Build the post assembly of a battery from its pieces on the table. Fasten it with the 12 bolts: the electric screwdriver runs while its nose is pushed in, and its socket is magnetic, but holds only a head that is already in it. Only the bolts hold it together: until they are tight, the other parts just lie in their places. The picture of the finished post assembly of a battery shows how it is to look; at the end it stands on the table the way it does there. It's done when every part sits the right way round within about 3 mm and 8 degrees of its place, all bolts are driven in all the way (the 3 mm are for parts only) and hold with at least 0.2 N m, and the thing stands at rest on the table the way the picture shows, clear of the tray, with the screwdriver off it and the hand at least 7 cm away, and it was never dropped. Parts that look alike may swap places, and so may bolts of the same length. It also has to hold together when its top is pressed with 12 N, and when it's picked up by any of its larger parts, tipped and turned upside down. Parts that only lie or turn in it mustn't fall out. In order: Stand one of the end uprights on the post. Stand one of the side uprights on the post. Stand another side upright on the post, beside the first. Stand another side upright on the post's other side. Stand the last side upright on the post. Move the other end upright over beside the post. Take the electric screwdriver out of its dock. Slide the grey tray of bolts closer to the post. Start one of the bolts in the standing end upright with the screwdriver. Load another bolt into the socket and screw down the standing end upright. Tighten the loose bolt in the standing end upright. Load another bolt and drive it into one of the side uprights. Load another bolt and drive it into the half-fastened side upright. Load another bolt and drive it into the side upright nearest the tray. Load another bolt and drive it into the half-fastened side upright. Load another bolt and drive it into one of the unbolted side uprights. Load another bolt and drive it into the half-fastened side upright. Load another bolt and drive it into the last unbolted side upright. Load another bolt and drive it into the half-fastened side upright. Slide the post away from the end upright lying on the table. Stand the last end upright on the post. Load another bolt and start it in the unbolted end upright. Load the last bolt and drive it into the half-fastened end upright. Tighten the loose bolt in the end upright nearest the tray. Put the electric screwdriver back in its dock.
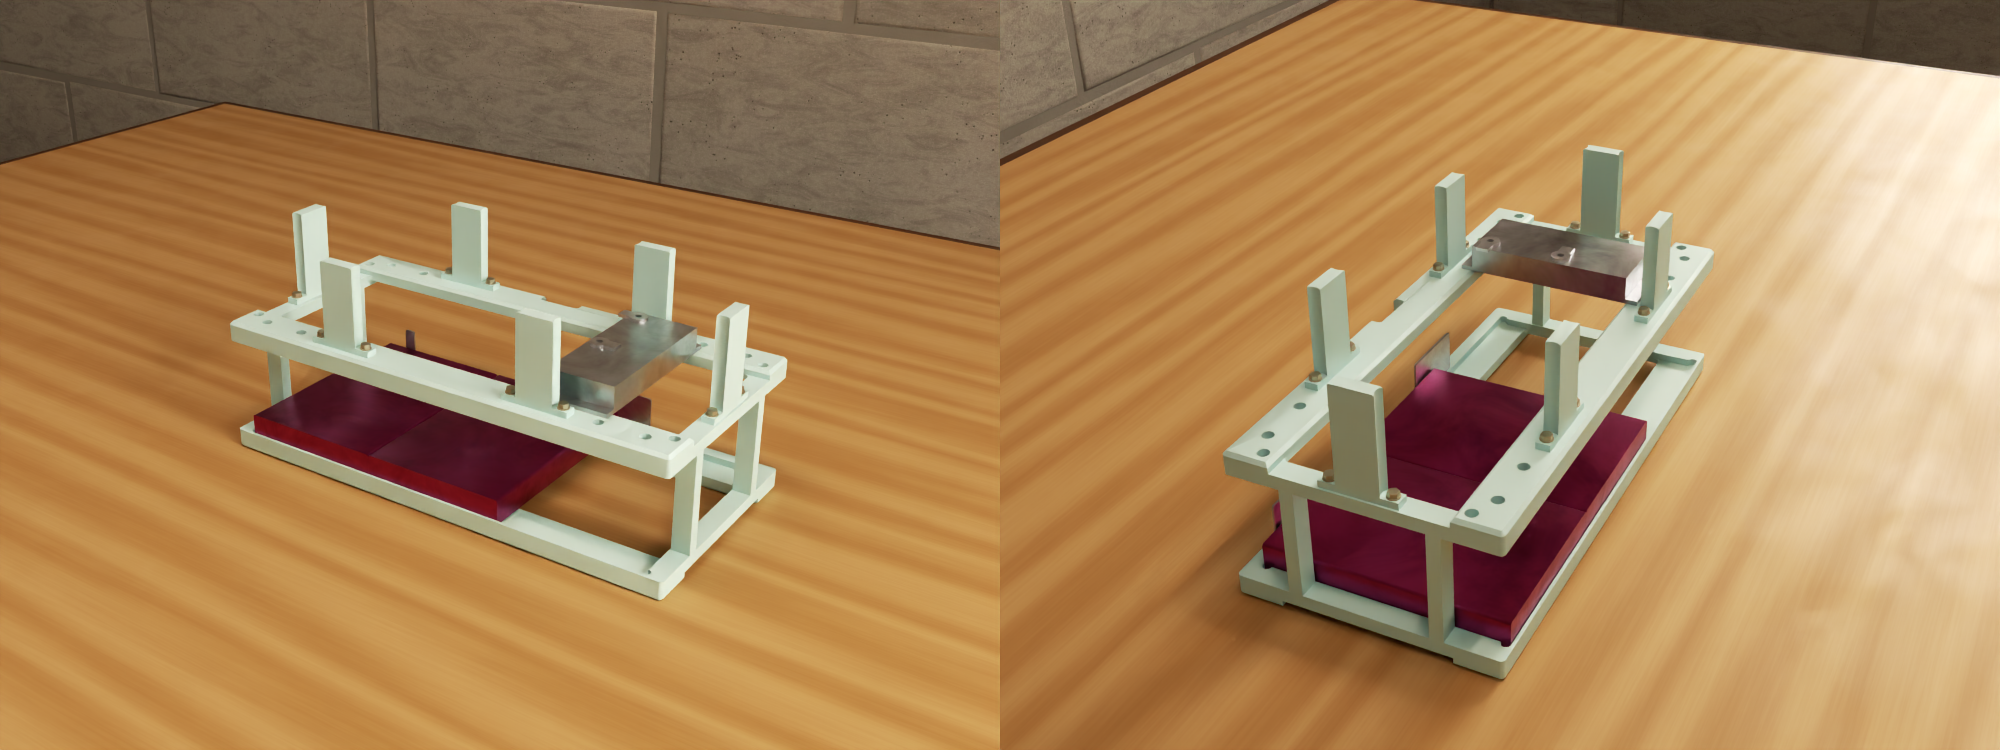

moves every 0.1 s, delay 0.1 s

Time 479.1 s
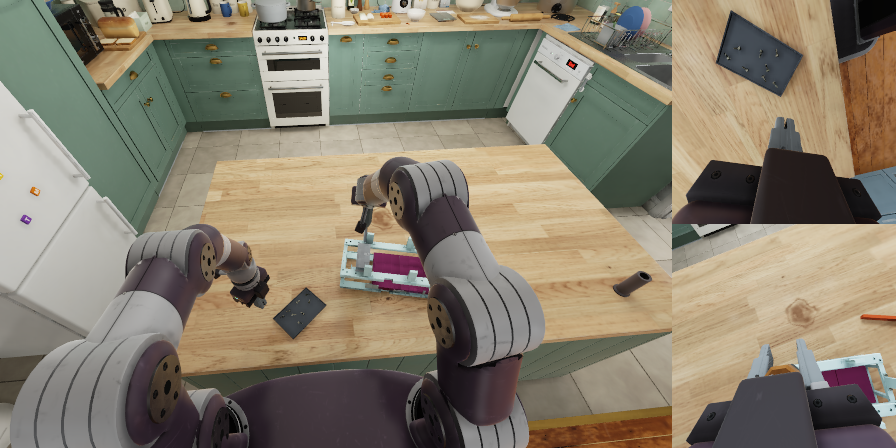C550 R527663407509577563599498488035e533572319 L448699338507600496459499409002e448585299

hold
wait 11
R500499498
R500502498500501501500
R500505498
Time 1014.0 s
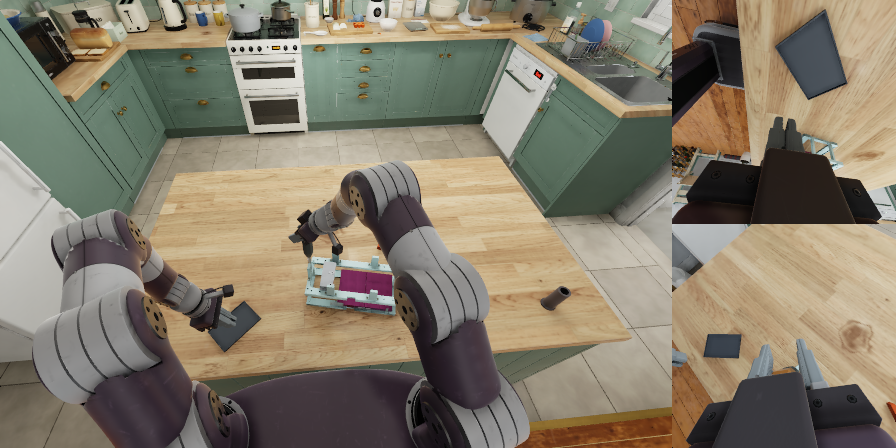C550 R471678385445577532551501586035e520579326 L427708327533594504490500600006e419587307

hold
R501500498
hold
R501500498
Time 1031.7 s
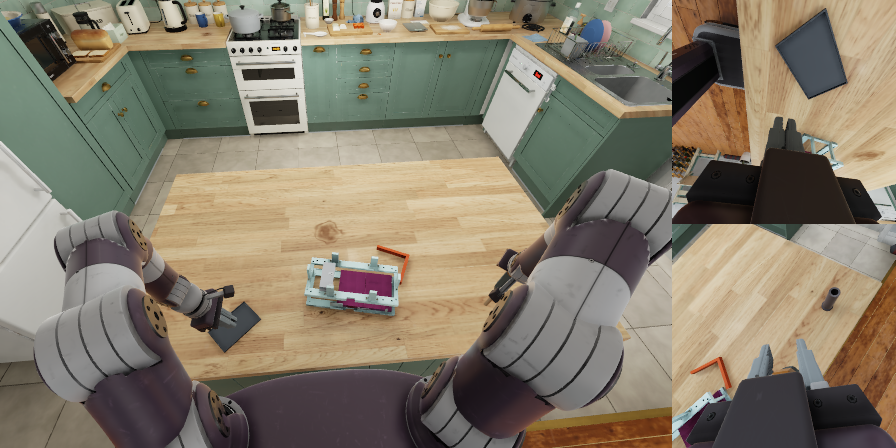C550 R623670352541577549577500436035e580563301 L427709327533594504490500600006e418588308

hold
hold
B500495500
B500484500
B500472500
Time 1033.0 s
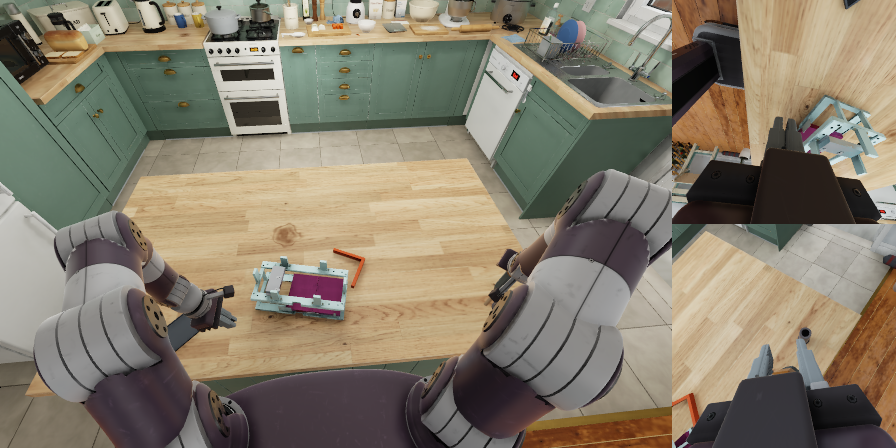C550 R622670352541577549577500436035e576563301 L426709327533594504490500600006e414588307

B500457500
B500468500
B500481499
hold
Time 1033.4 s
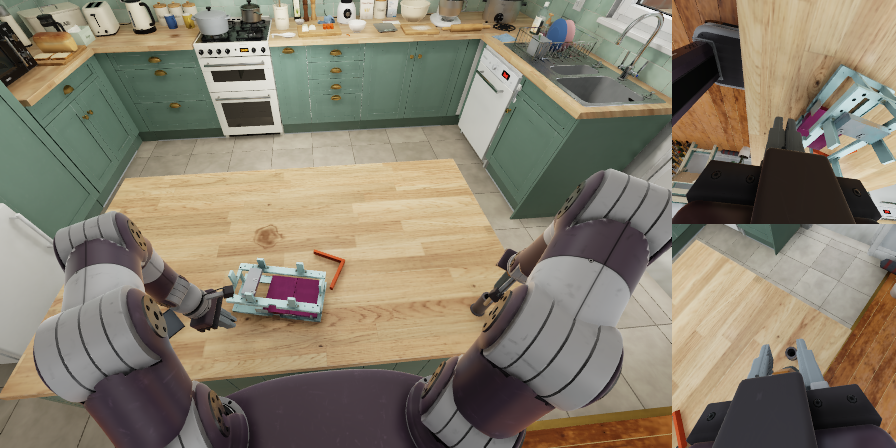C550 R621670352541577549577500436035e576563301 L425708327533594504490500600006e414588307

hold
hold
hold
hold
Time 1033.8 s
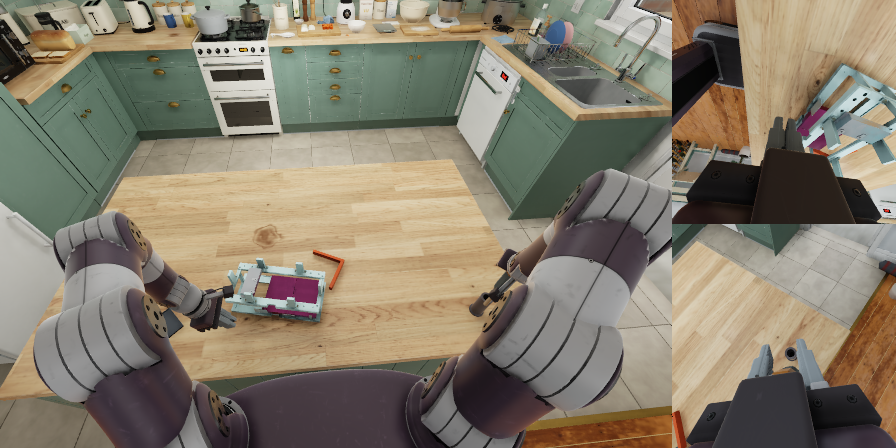C550 R623670353541577549577500436035e581563301 L427709327533594504490500600006e419588308

hold
hold
hold
hold
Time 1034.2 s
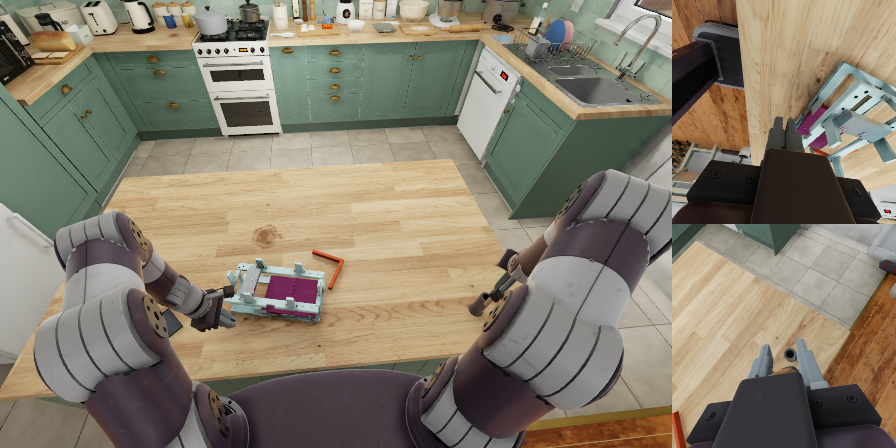C550 R623670352541577549577500436035e579563301 L427709327533594504490500600006e417588308

hold
hold
hold
hold
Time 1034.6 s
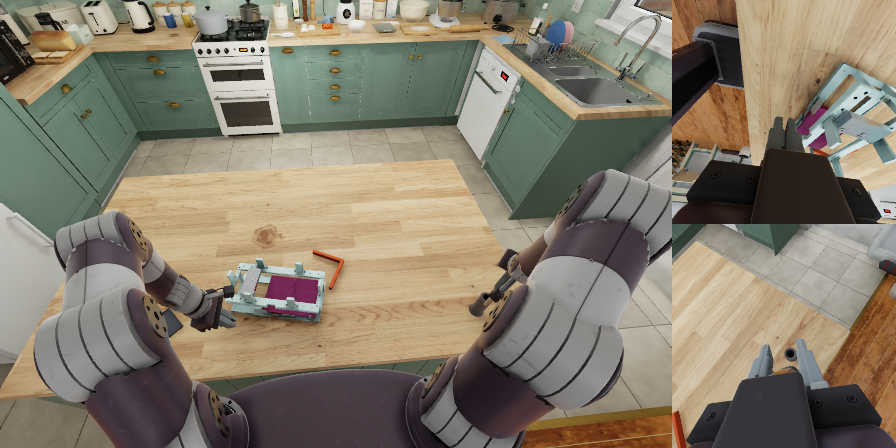C550 R623670352541577549577500436035e580563301 L427709327533594504490500600006e418588308

R499498499
R498498500
hold
hold
hold
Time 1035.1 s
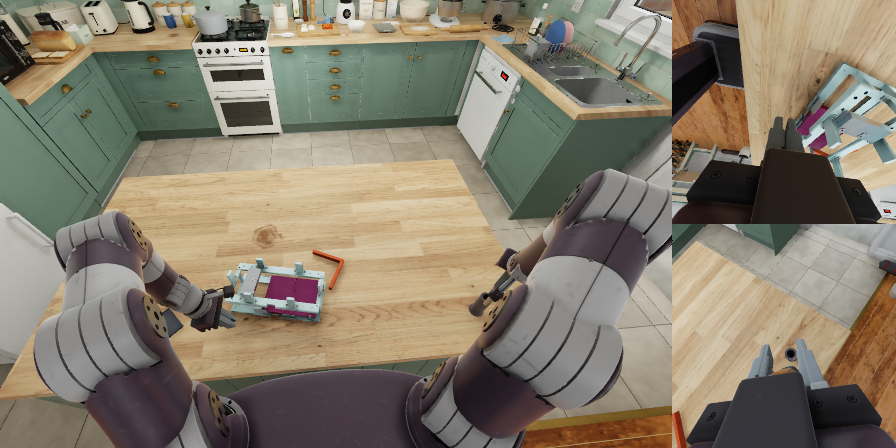C550 R622670353541577549577500436035e579563301 L427709327533594504490500600006e418588308

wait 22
R500498499
R502498501
R505498506
R510498511
R514499515
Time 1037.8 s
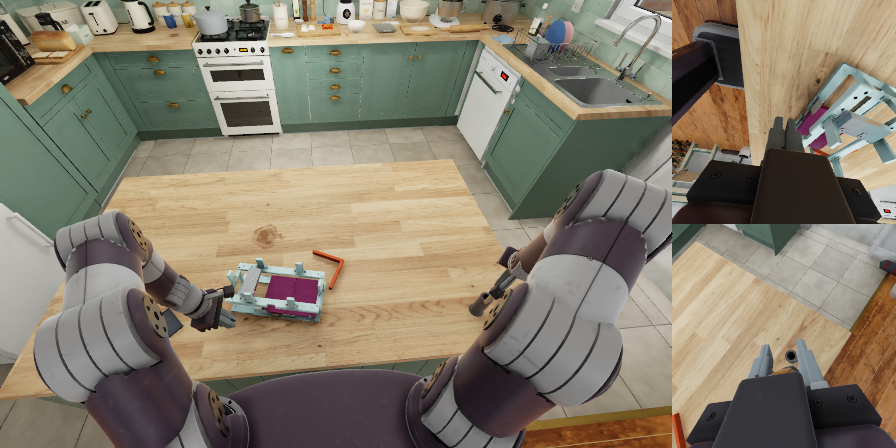C550 R624670355541577549577500436035e580564302 L427709327533594504490499600006e418588308

R515504516500500501500
R513510514
R507517507
R502522501
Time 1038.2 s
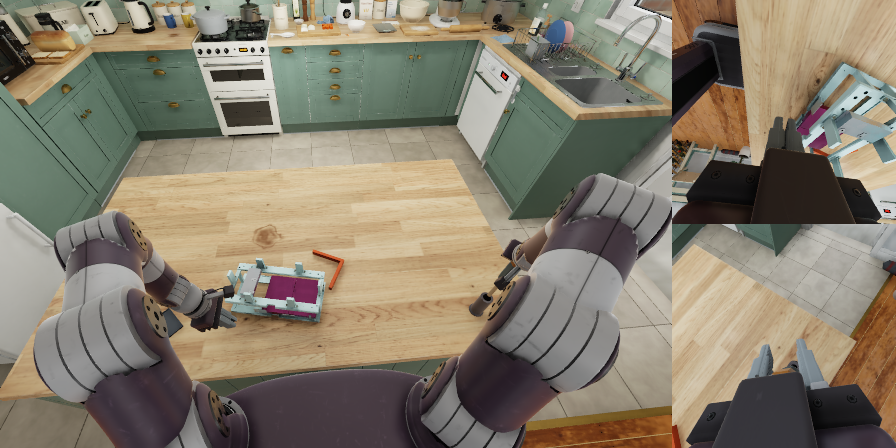C550 R630674362540577549577500436035e584568306 L427709327533594504490499600006e418588308

R500524499
R499525498
R498526497
R498525497
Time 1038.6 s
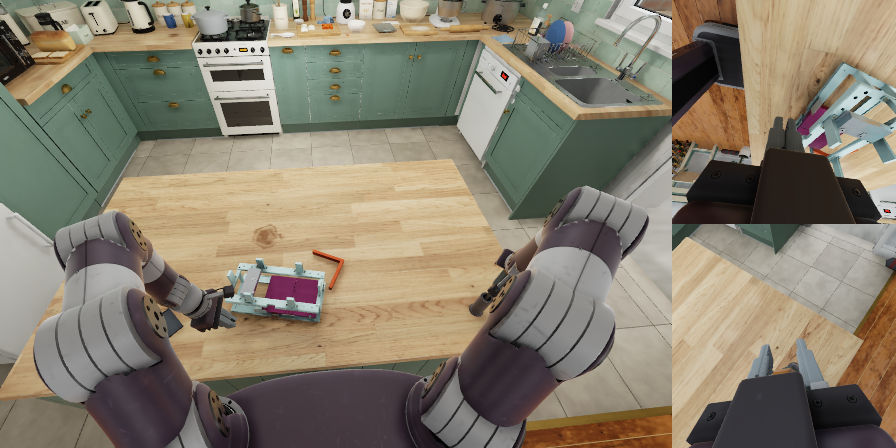C550 R631685362540577549577500436035e587577310 L427709327533594504490499600006e418588308

R499523498
R499519498
R499512498
R498506498
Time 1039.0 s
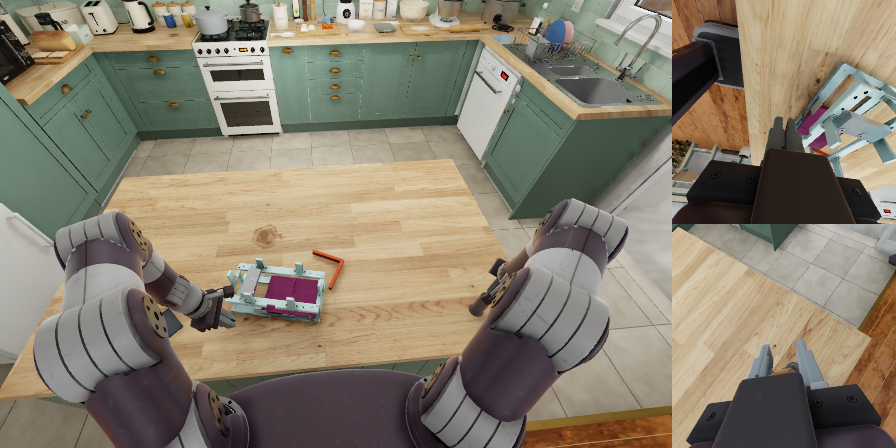C550 R631696362540577549577500436035e590586313 L427709327533594504490500600006e418588308

hold
hold
hold
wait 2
R500499499
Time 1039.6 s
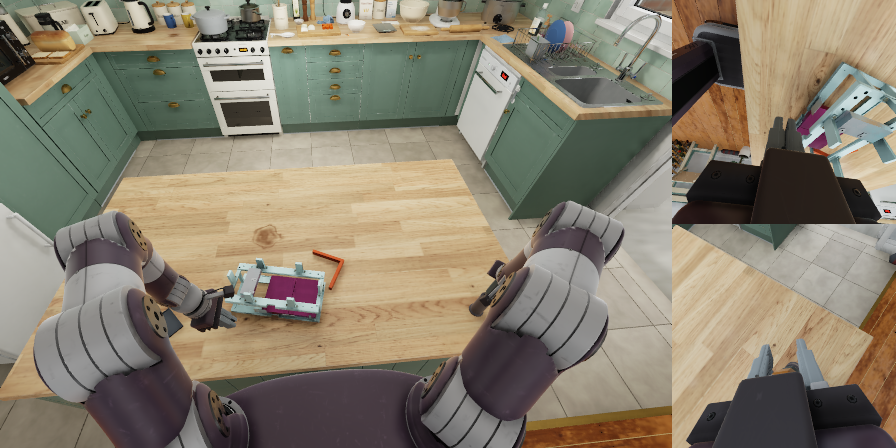C550 R630697362540577549577500436035e590588314 L427709327533594504490500600006e418588308

R500501499
R499501499
R499501499
R499501498
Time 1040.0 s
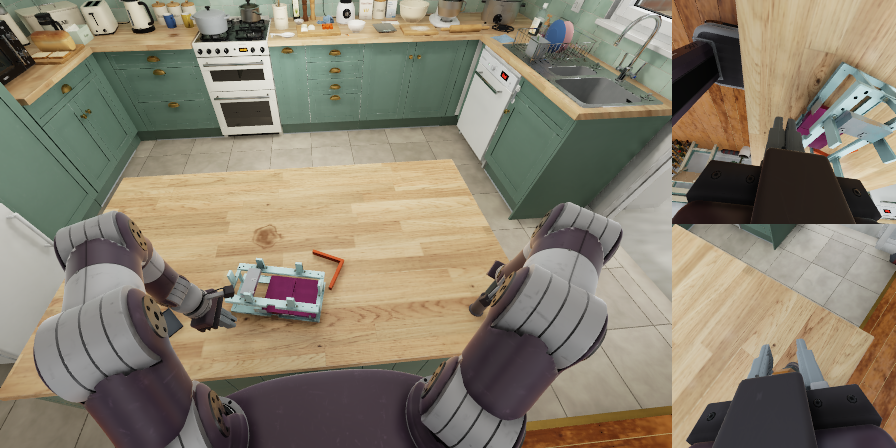C550 R631698362540577549577500436035e591589314 L427709327533594504490500600006e418588308

R499502498
R499503499
R499503499
R499502499
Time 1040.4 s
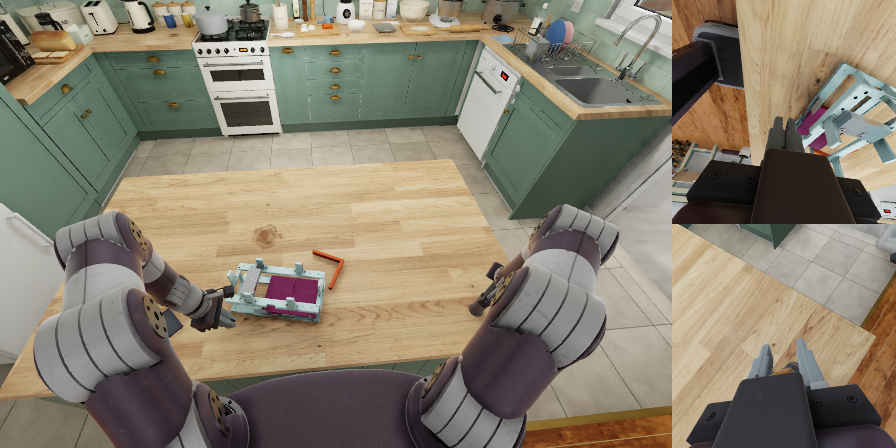C550 R631700362540577549577500436035e591590314 L427709327533594504490500600006e418588308

R499501498
R499500499
R499501499
R500501499
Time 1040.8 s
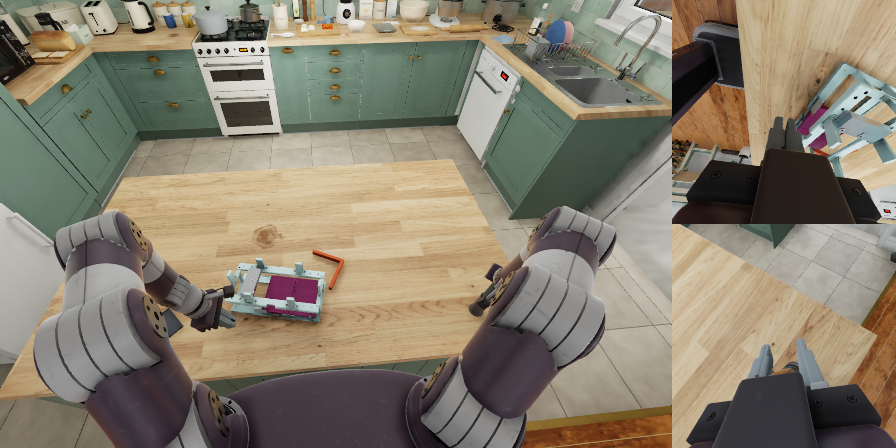C550 R630701362540577549577500436035e591592315 L427709327533594504490499600006e418588308

R499498499
hold
hold
R500498499
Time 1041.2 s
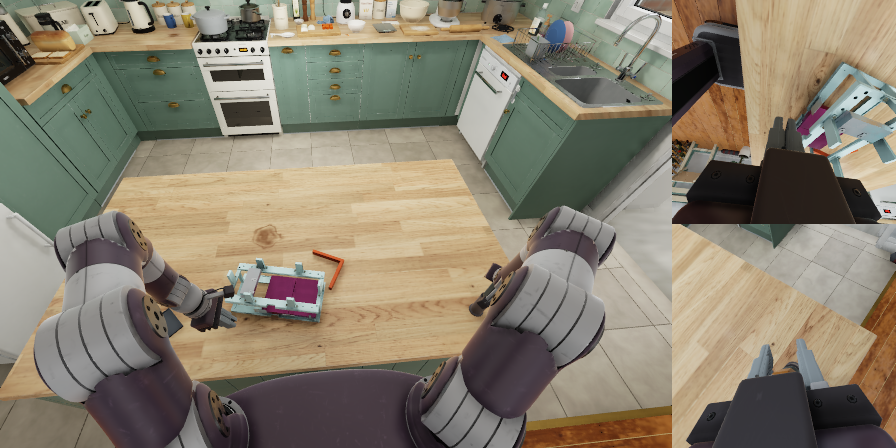C550 R630701362540577549577500436035e591592315 L427709327533594504490500600006e418588308

hold
R500498499500500500500
hold
hold
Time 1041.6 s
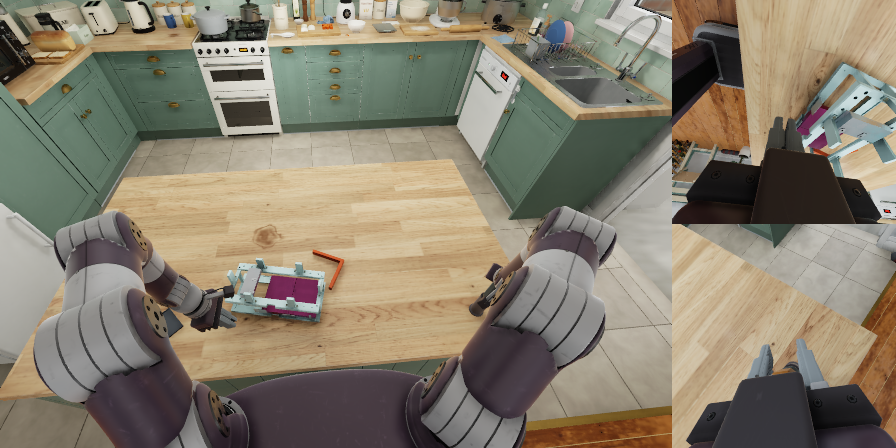C550 R631701362540578549577500436035e591592315 L427709327533594504490500600006e418588308

R499498499
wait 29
R500499499500500500531 L499499499500500500540
L500498497501503500540
L500496494503507500540
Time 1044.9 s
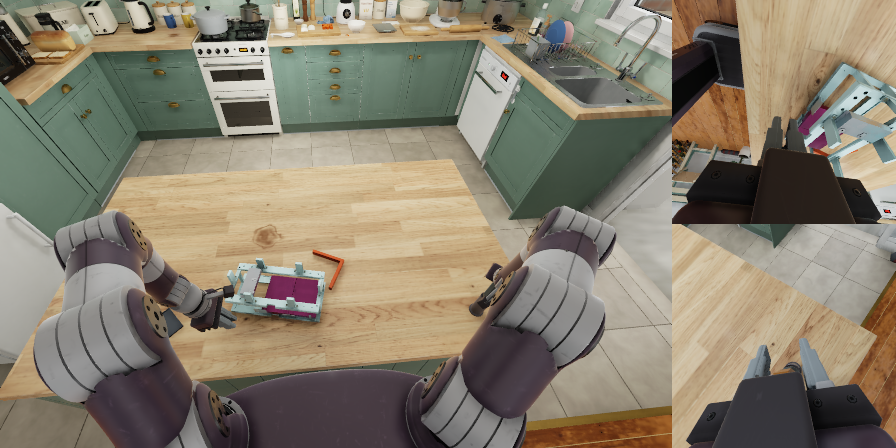C550 R631701362540577549577500436058e591592315 L427708327533594504491499600026e418588308

L501494486505512500525
L501492477506515501500e505494478
R496497495 L502497472502506501500e506498475
R492495489e498493498 L503503471497492499500
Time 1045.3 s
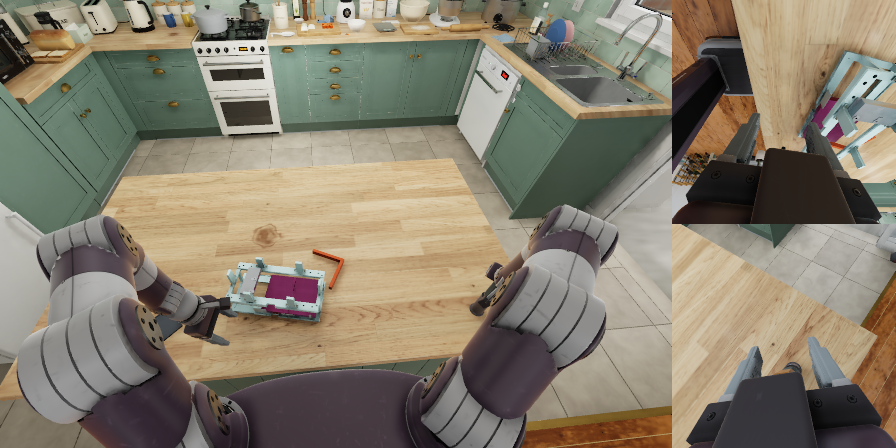C550 R630699362540578549577500436066e591589314 L427704320533594505508492599066e419583302

R485491482 L501505478494487499500
R478490475 L500505487495489499500
R479491476 L500504494497493500500
R486493482
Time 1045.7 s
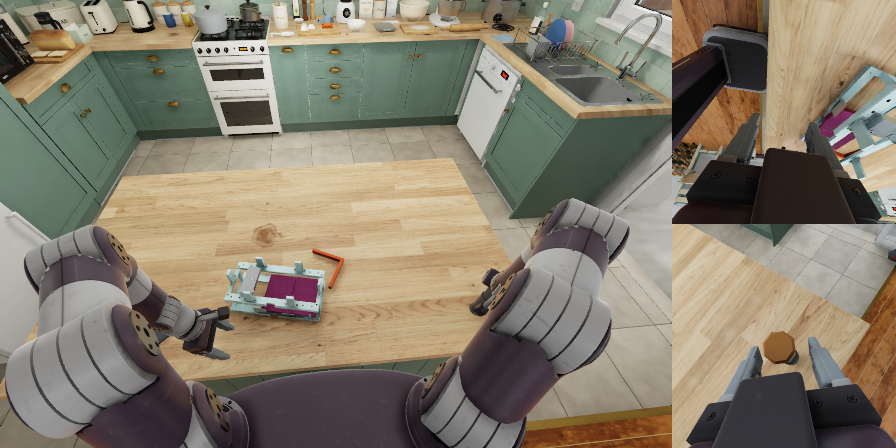C550 R623696354540578549577500436066e589585312 L428707313533594504492499600066e418585298

R493496490 L501499498
hold
R499500499
hold
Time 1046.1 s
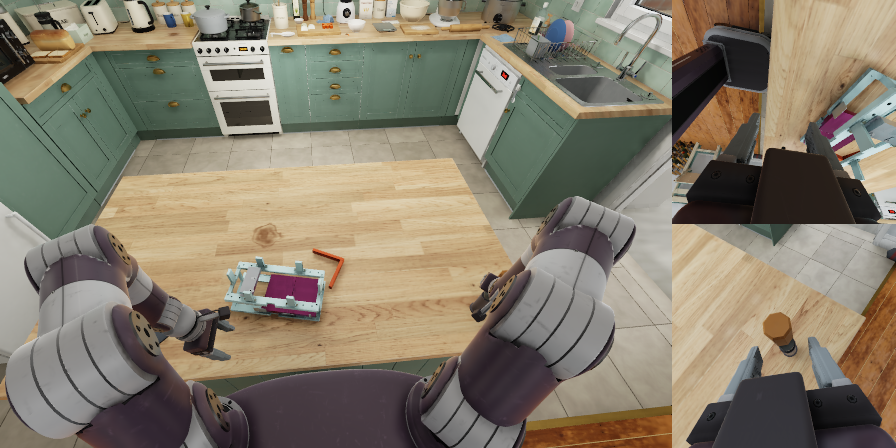C550 R621695351540578549577500436066e588582311 L428707313533594504491499600066e418585298

hold
hold
hold
hold
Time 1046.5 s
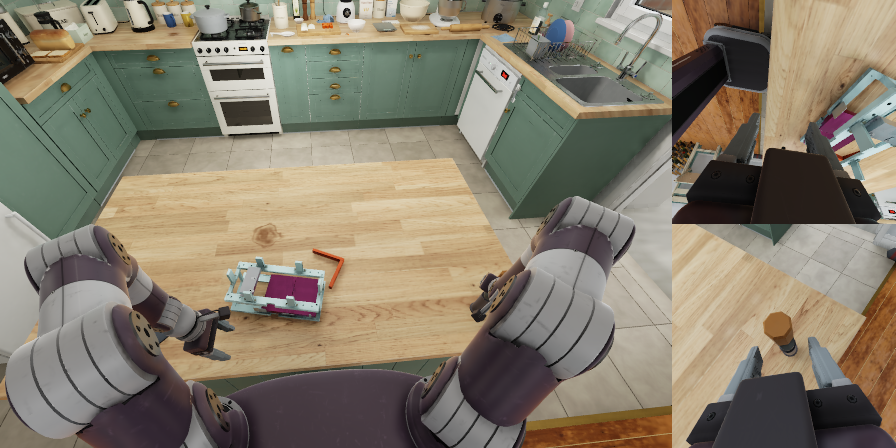C550 R621695350540578549577500436066e588582311 L428707313533594504491499600066e418585298

R500499499
hold
hold
hold
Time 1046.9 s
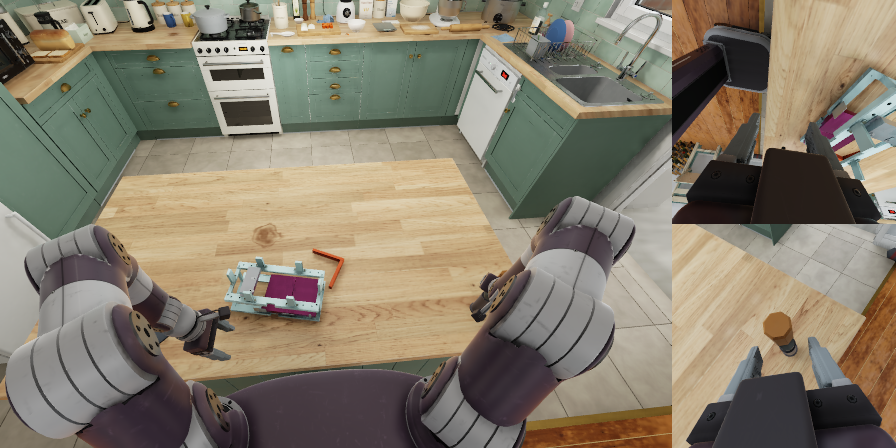C550 R621695350540578549577500436066e588582311 L428707313533594504491499600066e418585298

done
